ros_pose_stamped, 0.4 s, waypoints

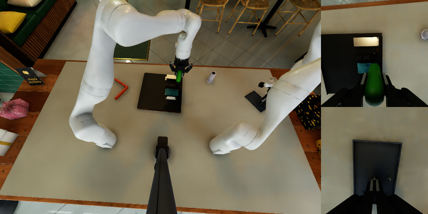R 371 -665 28, 0 -1 -100, 60 -80 0, 3. L 456 -84 179, 1 -2 -100, -8 -100 1, 32. Camera -98 3 805, 45 2 -89, 5 -100 0
right_pose: {position: {x: 0.3705, y: -0.6653, z: 0.0281}, orientation: {x: 0.948, y: 0.319, z: -0.001, w: 0.003}}
right_gripper: {position: 0.0025}
left_pose: {position: {x: 0.4560, y: -0.0845, z: 0.1789}, orientation: {x: 0.999, y: -0.042, z: 0.006, w: 0.007}}
left_gripper: {position: 0.0316}

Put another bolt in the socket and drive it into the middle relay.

right_pose: {position: {x: 0.3705, y: -0.6652, z: 0.0272}, orientation: {x: 0.948, y: 0.319, z: -0.002, w: 0.003}}
right_gripper: {position: 0.0019}
left_pose: {position: {x: 0.4560, y: -0.0836, z: 0.1727}, orientation: {x: 0.999, y: -0.043, z: 0.006, w: 0.004}}
left_gripper: {position: 0.0217}
